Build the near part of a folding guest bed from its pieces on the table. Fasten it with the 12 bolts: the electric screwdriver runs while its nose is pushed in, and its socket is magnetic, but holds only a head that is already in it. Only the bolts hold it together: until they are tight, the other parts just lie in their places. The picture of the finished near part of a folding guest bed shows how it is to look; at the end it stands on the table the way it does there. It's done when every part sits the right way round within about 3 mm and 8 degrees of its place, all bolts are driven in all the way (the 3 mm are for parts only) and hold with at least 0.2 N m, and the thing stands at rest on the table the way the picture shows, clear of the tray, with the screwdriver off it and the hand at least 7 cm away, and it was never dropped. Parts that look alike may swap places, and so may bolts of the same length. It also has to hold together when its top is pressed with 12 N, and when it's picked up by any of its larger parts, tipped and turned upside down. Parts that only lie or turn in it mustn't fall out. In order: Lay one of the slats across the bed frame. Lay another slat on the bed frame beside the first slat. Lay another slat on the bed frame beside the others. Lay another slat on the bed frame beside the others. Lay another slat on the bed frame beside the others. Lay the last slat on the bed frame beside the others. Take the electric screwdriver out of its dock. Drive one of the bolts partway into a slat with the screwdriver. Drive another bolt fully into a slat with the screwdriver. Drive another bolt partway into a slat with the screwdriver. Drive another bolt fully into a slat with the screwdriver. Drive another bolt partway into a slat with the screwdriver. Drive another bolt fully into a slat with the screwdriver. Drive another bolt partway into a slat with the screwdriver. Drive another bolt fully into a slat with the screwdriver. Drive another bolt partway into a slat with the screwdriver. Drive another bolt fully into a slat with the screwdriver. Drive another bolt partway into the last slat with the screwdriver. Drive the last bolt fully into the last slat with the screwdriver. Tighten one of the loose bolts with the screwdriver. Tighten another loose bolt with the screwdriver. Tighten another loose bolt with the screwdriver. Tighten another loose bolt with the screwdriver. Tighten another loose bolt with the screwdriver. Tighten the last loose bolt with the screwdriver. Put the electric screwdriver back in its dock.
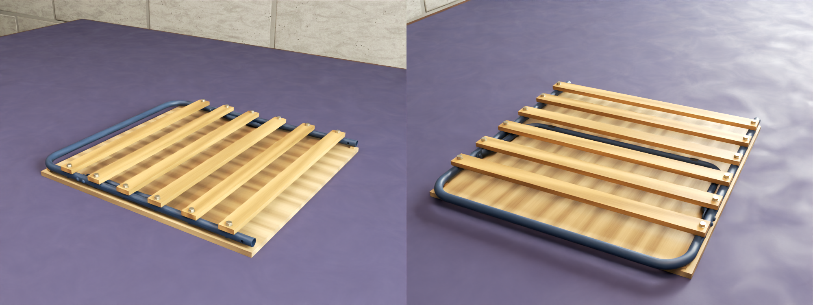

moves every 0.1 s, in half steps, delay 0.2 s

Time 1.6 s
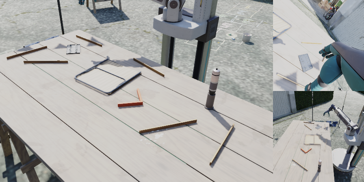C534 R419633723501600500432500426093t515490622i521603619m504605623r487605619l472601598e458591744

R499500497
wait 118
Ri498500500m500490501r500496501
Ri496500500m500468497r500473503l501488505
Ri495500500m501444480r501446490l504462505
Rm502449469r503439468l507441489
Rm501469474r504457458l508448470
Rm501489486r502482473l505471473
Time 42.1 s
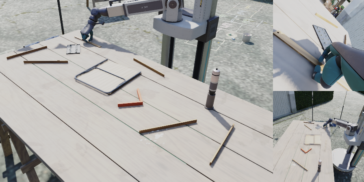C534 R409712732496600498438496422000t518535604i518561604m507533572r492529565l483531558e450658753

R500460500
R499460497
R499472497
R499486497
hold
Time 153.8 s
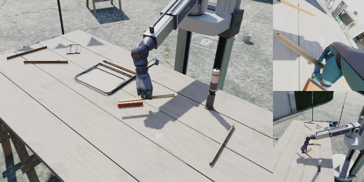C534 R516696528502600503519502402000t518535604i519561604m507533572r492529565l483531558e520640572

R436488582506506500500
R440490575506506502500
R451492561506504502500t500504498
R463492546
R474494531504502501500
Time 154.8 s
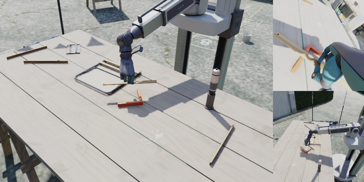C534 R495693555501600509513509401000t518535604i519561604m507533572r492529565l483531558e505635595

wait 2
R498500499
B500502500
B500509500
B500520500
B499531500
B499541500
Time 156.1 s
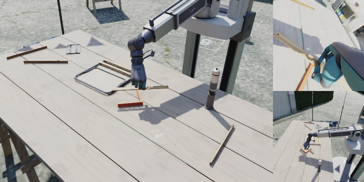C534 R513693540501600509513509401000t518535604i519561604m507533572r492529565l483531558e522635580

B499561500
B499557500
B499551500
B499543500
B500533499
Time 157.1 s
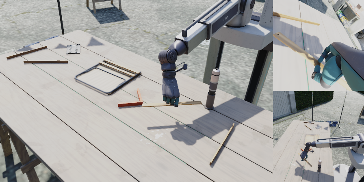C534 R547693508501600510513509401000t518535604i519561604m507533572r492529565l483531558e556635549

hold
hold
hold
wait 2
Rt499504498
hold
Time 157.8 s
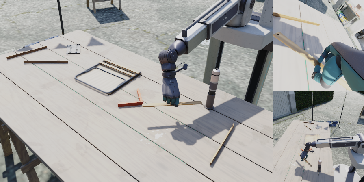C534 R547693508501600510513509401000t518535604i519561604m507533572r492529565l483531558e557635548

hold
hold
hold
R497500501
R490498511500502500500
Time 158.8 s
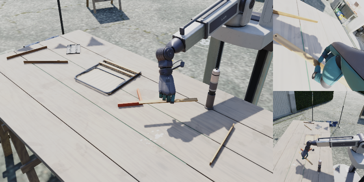C534 R542692515501600509508509401000t517535604i519561604m507533572r492529565l483531558e554634553

R433496583502516501500t501504498
R433498583502518501500
R433500583502518501500
R434500581502518501500t500504498
R434500581502516501500
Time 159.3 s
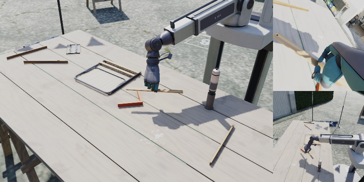C534 R526690536503600509492509401000t518534604i519561604m507533572r492529565l483531558e544633571

R434500581500516500500
R434502581500518500500
R434506581502518501500
R434506581502518501500
R434506581502518501500
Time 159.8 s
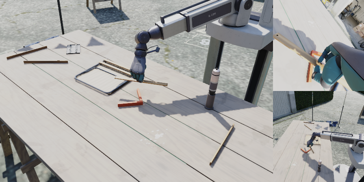C534 R509690558505600508477509403000t518534604i519561604m507533572r492529565l483531558e533633590

R434508581502518501500
R435508579502516501500
R435508579502516501500
R435510579502518501500
R434512581500518500500
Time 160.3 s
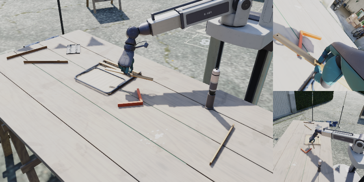C534 R492692579506600507462509408000t518534604i519561604m507533572r492529565l483531558e521635607

R436512582500518500500
R437512580502516501500
R438514576502516501500
R446514566502514501500
R456514555502512501500
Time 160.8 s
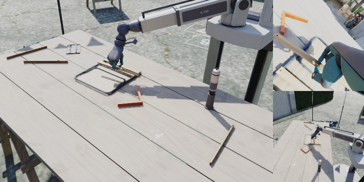C534 R475695600508600506448509415000t518534604i519561604m507533572r492529565l483531558e508637624

R468510538502510501500
R479508524
R487504514499504502500
R492502510
R496502505502502501500
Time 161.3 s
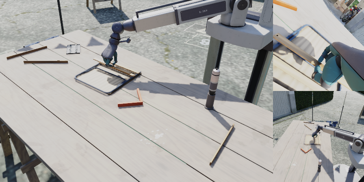C534 R466699612508599506441510420000t518534604i519561604m507533572r492529565l483531558e500640634

hold
hold
hold
hold
hold
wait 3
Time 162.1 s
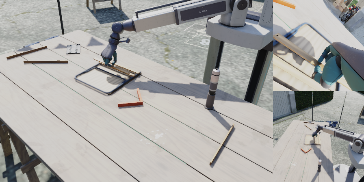C534 R465699613508599506440510421000t518534604i519561604m507533572r492529565l483531558e499641635

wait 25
R499506496
R501520490498498499500
R504532489
R503536492
R501530496
R498520499
R500512500
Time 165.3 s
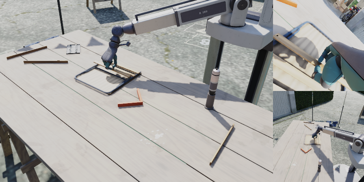C534 R466704611508600506441509420000t518534604i519561604m507533572r492529565l483531558e499646634

R500506500
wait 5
R501500498
R501502498
R501504498502500501500
hold
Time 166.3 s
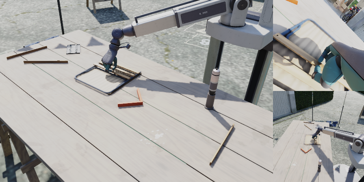C534 R466707612508600506441509420000t518534604i519561604m507533572r492529565l483531558e499648634

hold
R498502499
R498504499
R500504500
R501500498t500505498
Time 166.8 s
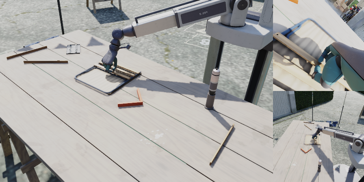C534 R466708611508600506441510420000t518534604i519561604m507533572r492529565l483531558e499649634

hold
hold
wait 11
Ri500497499
Rt500502499i500498499r500500499
R500498500t500499500i501500500r500500499
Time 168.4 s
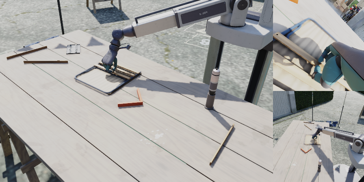C534 R466708611508600506441510420000t518534605i519560604m507533572r492529565l483531558e499649634

Ri500501500r499500500
Rt500499500r499500500
Rt500497500i499503501m500500504r500500503l500500502
Rt500494499i499506501m500502508r500501507l499500506
Rt500494500i499506501m500502511l499500505
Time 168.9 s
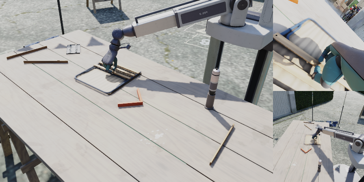C534 R466708612508600506441510420000t518534605i519561604m507533572r492529565l483531558e500649634

Rm500503509r499502508l500501508
Rt500499500m500502507r499501506l500502507
hold
Rr500500502
Rl500500502
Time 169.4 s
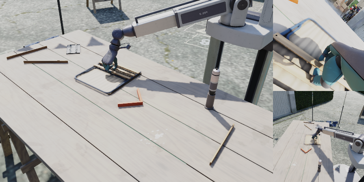C534 R466708612508600506441510420009t518527604i518568605m507535584r491531576l482532567e500649634

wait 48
R499486497
R502470494500502500500t500499500i500501500
R519458475500508500500t499497500i499503500
R540456450499514502500t499497500
R558458431501520503500
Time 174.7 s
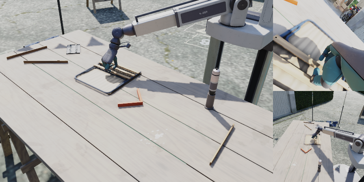C534 R466705611508600506440510420010t518527604i518568605m507536586r491531578l482532570e500646634

R567466424501524503500i500501500
R570472419501526503500
R570476419499526502500
R570478419499526502500
R572482419499526502500
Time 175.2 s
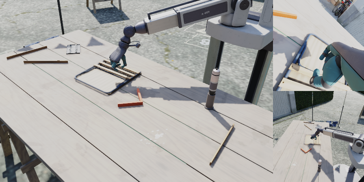C534 R480695595507600506426509433014t517524604i517571605m507536586r491531578l482532570e519637617

R572484419501524503500
R572484419501524503500
R570486419499526502500
R571490417499526502500
R571492417499526502500
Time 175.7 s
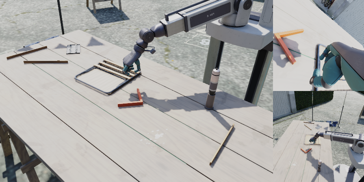C534 R499690574506600506413508452014t517524604i517571605m507536586r491531578l482532570e541633597

R574494415499526502500
R572494415499526502500
R571494417499526502500
R571496417500526500500
R571498417500526500500
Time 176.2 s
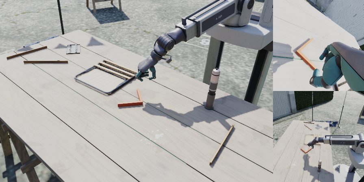C534 R518688552504600505403505474014t517524604i517571605m507536586r491531578l482532570e561631575

R571500417502526501500
R571500417501526503500
R569504418499526502500
R568506420500526500500
R569508418500526500500
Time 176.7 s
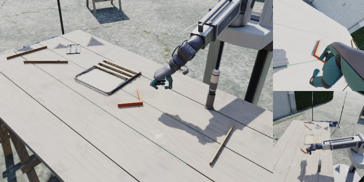C534 R537687530502600505400502498014t517524604i517571605m507536586r491531578l482532570e578631552

R569506416502526501500
R569508416502526501500
R571510417500526500500
R570512419500526500500
R568512420502526501500
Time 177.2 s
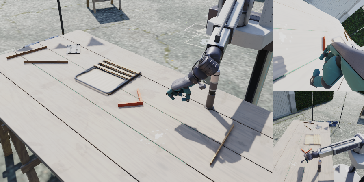C534 R555689509501600505403500523014t517524604i517571605m507536586r491531578l482532570e593633526

R568514420502526501500
R569518422500526500500
R562518430500524500500
R551518439500520500500
R537514455500514500500
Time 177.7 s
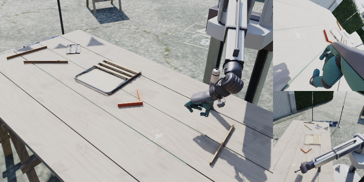C534 R574692487500600506411497545014t517524604i517571605m507536586r491531578l482532570e607638499

R525510471500510500500
R515506482500506500500
R508504488
R503502492
hold
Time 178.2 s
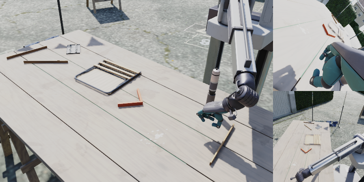C534 R584696476499600506417496556014t517524604i517571605m507536586r491531578l482532570e614641485

hold
R499500502500502500500
hold
hold
hold
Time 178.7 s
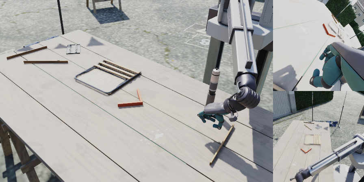C534 R585696475499600506418496557014t517524604i517571605m507536586r491531578l482532570e615641484

B500504500
B501515500
B502530500
B502540500
B502540500
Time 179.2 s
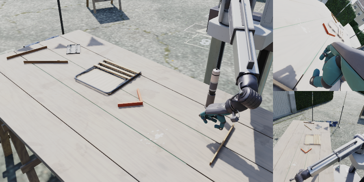C534 R587696473500600506418496557014t517524604i517571605m507536586r491531578l482532570e616642482

B501532500
B501518500
hold
hold
hold
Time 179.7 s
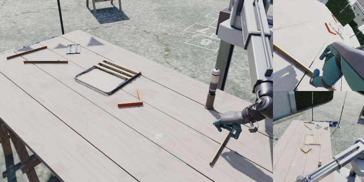C534 R598696461499600507418496557014t517524604i517571605m507536586r491531578l482532570e628641470

hold
hold
hold
hold
hold
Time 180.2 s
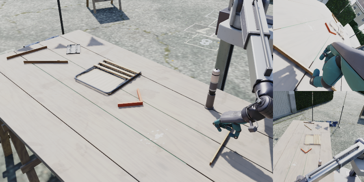C534 R598696462499600507418496557014t517524604i517571605m507536586r491531578l482532570e628642470

hold
hold
hold
hold
R498498499
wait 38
R497506501
R501522503
R502538505501498498500
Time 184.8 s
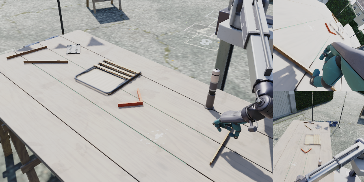C534 R598696461499600507418496557014t517524604i517571605m507536586r491531578l482532570e628641470

R504552508
R504556508
R502546505
R499530502
R497518501
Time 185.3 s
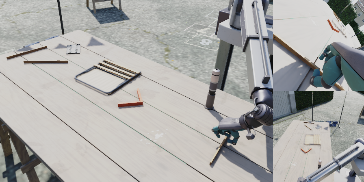C534 R599707463500600507417496556014t517524604i517571605m507536586r491531578l482532570e629650471

R498510499
hold
R500502500
hold
hold
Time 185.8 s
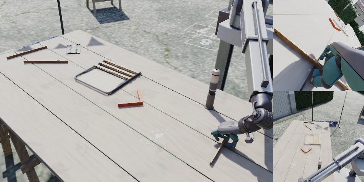C534 R599711463500600507418496556014t517524604i517571605m507536586r491531578l482532570e629655470

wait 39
R505500493
R513500487
R515498486498502499500
R514498490
R509498493500500500500
R506500494
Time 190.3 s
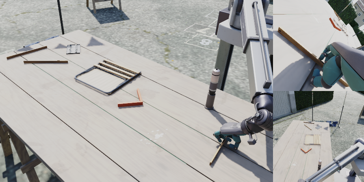C534 R602711461500600506418496557014t517524604i517571605m507536586r491531578l482532570e631655469

hold
R497500501t500501500i500499500
R492500506t500502500i500498500r500500499
R489502507t501505499i501496499m500499497r500499497l501500497
R489502507i501495498m500498496r500499496l501499496
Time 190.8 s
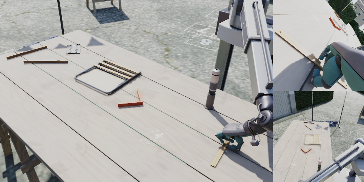C534 R603711459500600506418496557014t517524604i517571605m507536586r491531578l482532570e632655467

R492502506t500499500i500500501m500501501r500501500l500500501
Ri499502501r500501502
hold
Rt500499500
hold
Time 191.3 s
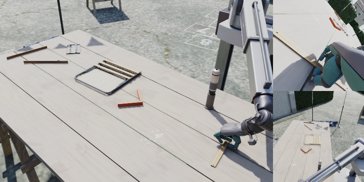C534 R602712461500600506418496557010t517527604i518569605m507536585r491531577l482532569e631655469

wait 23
R496502499
R497504497
R496506499
R498506499
R497506501
R499508502
